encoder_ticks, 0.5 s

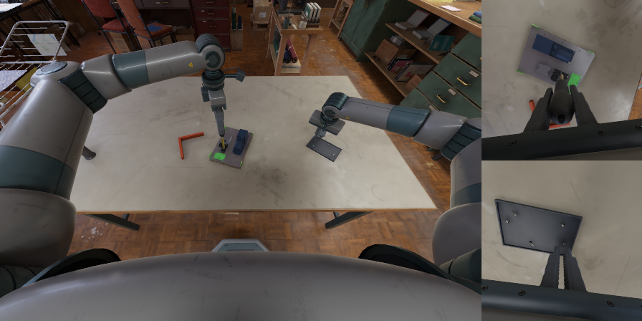R joints 73 52 -92 96 -123 75 -90, 672 -401 29, 27 -21 -94, 62 78 0, 9. L joints 86 25 -85 98 -93 94 -4, 606 78 184, 0 0 -100, -97 -23 0, 34. Torso joints 693. Base. Head -1 56. Camera 127 -2 645, 55 0 -84, -1 -100 0
2878,2635,1006,3136,646,2904,1019,9,3027,2329,1083,3164,986,3121,2002,34,693,0,0,2048,2042,2691

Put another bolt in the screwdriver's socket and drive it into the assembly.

2872,2632,1004,3125,643,2894,1015,9,3026,2328,1083,3162,986,3120,2001,24,693,0,0,2048,2041,2691
